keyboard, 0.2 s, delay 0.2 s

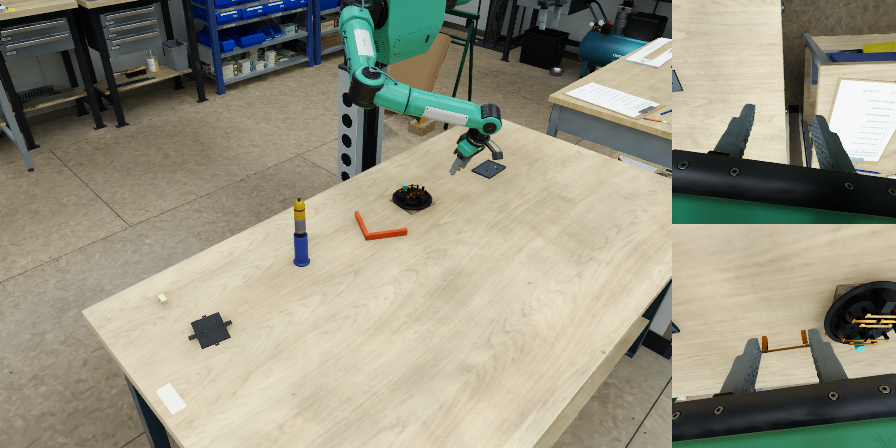R 402 845 1482, -25 93 26, -71 1 -71, 49. L 810 547 2046, 4 100 -8, 86 1 51, 58. Base. Camera 960, 0 59 81, 100 0 0

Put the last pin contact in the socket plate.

R> a9 f3 s9 i2 e4 j1 x10
